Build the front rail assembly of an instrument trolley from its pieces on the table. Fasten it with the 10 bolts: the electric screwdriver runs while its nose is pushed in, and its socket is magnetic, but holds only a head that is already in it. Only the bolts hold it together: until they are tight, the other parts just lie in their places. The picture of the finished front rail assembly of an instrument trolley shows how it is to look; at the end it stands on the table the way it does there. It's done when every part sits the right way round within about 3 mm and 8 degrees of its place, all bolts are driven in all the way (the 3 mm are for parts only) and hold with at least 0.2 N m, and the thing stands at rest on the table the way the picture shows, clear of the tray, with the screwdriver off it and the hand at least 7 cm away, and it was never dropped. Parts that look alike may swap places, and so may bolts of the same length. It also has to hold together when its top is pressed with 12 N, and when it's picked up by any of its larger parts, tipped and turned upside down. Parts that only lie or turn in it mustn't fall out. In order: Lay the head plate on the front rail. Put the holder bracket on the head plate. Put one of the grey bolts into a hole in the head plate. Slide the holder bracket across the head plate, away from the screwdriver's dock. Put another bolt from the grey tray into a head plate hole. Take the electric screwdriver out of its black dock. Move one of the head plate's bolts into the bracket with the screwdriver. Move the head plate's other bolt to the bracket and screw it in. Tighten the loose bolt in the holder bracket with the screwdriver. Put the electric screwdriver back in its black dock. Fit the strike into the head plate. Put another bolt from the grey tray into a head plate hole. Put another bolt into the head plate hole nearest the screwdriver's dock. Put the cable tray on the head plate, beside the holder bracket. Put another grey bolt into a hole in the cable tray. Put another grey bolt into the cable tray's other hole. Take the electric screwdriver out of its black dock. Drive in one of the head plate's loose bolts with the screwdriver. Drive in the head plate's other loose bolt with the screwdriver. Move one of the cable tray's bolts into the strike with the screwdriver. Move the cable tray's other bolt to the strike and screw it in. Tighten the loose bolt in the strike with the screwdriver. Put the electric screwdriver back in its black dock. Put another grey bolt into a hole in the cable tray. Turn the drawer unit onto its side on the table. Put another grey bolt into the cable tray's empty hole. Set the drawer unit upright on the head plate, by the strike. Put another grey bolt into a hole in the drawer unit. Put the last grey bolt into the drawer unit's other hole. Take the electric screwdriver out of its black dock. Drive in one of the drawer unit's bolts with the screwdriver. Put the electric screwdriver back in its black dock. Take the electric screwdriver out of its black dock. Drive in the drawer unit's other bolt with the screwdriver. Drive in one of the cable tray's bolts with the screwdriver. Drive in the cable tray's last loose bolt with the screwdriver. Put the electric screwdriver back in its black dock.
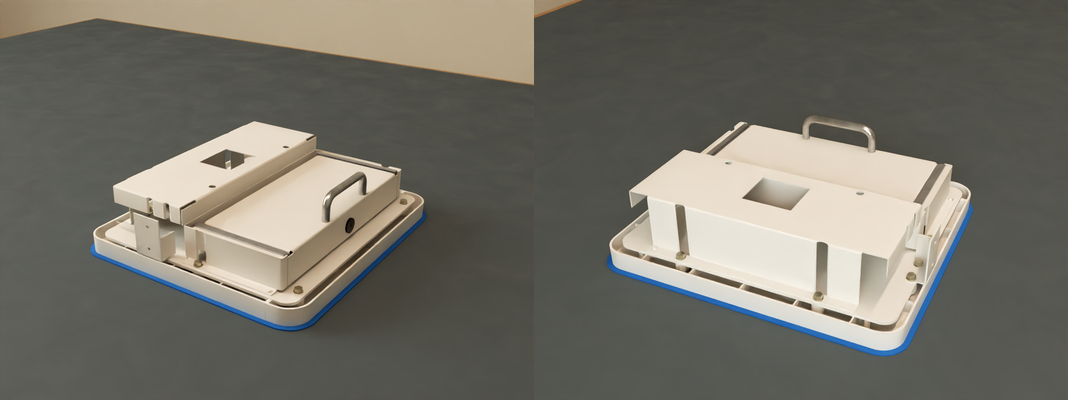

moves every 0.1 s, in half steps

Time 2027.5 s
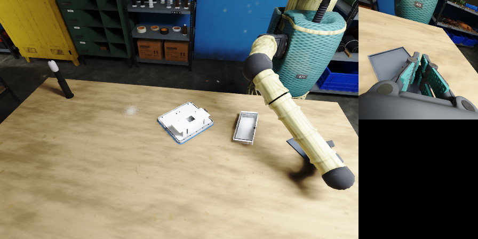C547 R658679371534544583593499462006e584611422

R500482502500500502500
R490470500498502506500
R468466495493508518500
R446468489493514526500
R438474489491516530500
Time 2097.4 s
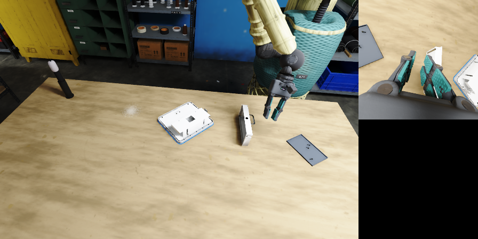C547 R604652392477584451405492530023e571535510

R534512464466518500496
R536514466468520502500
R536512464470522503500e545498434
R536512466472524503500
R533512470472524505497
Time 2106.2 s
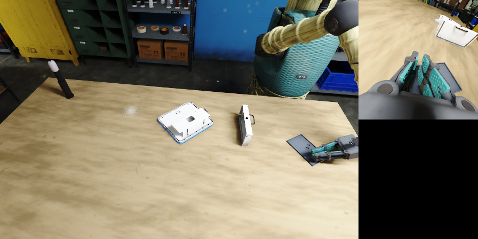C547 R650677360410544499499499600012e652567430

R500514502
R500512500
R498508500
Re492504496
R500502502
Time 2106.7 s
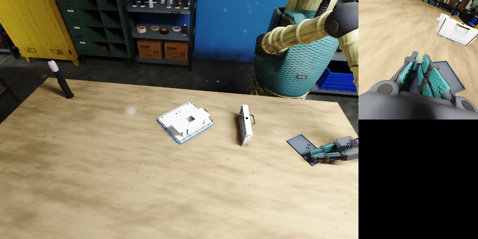C547 R650679360410544499499499600012e652569429

hold
hold
R500498500500500500494
R500498500500500500488
hold
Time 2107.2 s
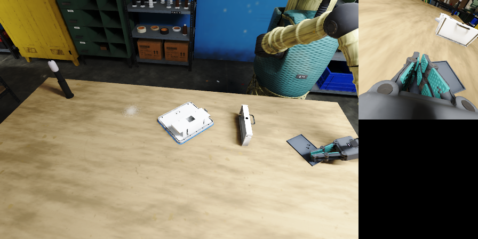C547 R650679360410544499499499600006e652569429

hold
hold
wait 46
R498488500
R496472500500498500500
R482452505502488502500e483460527
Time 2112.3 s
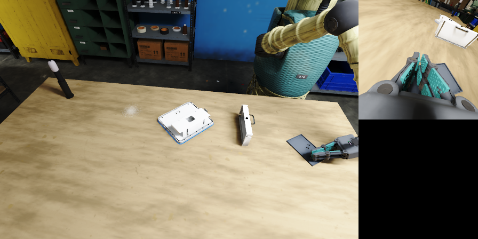C547 R649675360410544498497499600006e652567430

R463438512504478504500
R449430520506470504500e461426560
R447424524508466506500e455422570
R447422524508466506500
R447426522508466506500e446430578
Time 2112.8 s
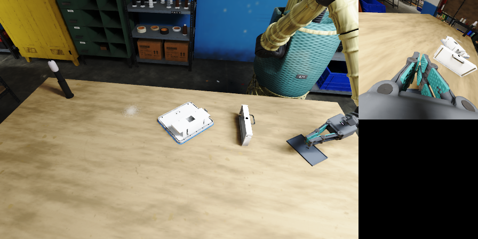C547 R635656365412540473468492594006e641547447

R443442519508466506500
R437464519508466506500e437454565
R437480521510466506500
R439486523512466505500
R439490525512466503500e419472562
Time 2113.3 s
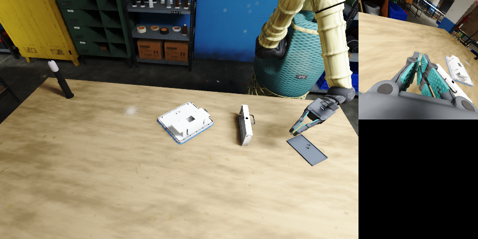C547 R618648371423540450440482578006e624535465

R439494527514466503500
R437498527518468503500
R437494527520470503500
R437494527522472503500
R435496525526474503500e416494574
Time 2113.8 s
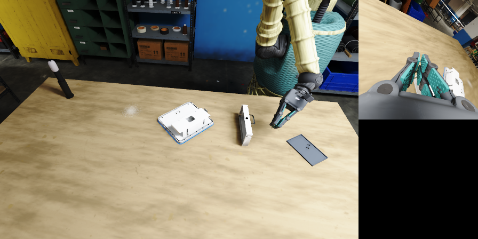C547 R601647378439548437421468553006e601530483

R435498523528476503500
R437500525530478503500
R441500527532482503500
R443500525532484503500
R443500523534488504500
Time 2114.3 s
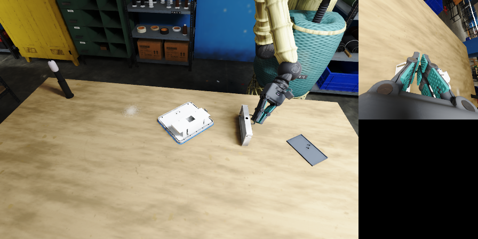C547 R584647384448564443415454525006e588529501

R441500521536490506500
R443500521536492506500
R443502523536492504500e481504515
R443504525538492502500
R441506523536492500500
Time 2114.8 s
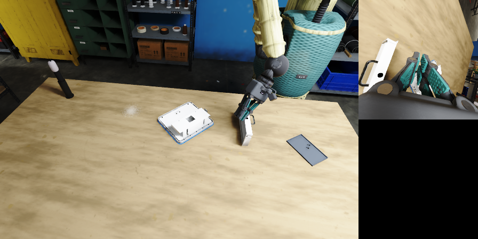C547 R568648390450579463415447501006e585529506

R445506519536492498500e442528507
R449508520536490494500
R451510520535488490500
R453508516531486487500
R457506514531484487500e432544507
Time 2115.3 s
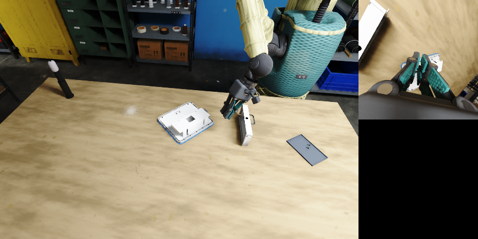C547 R554650395461591485413458476006e568538509

R461510514529484485500
R463520512527482483500
R465528512527482481500
R467540512527482483500
R469552511527480483500e453552474
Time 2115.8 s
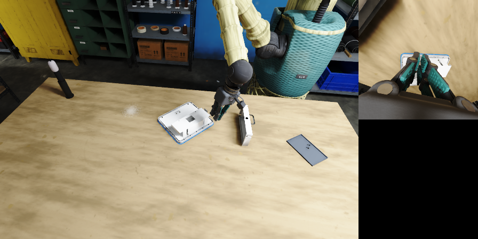C547 R545658399477597504414482453006e552551507

R475558511525480483500
R479562511523482483500
R486560505519486489500
R492556502510490494500e483534469
R498544500504496498500
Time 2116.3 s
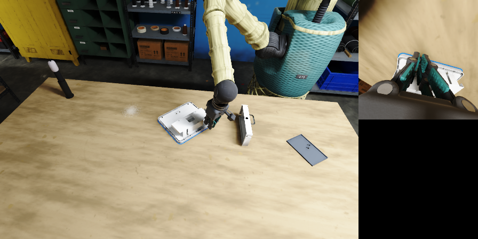C547 R540674400487597518420500440006e544563498

R502532502
R504516502
R502506500
hold
hold
R502498500
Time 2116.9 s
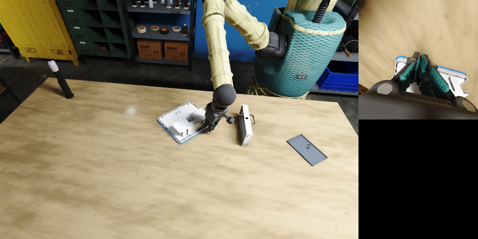C547 R540678400487597518420500440006e543564496

hold
hold
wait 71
R500500502498500498500
R498504508496500496500
R498506510494500496500
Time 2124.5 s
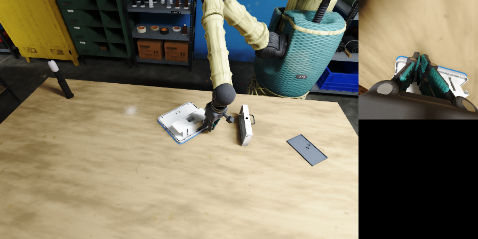C547 R540678401488598517420501440006e542565498

R498508508494500498500
R500506504496500498500
R502504502
R502504502
hold
